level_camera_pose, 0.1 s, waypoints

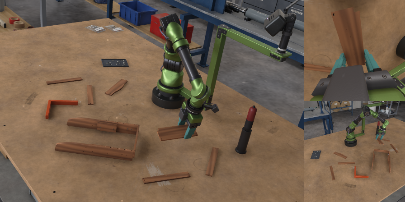R 232 851 1240, -10 96 24, -36 -26 90, 58. Camera 1696, 6 51 86, 99 -11 0
R558713560490596524464474590058

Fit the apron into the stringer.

R529707563489599511430485570048
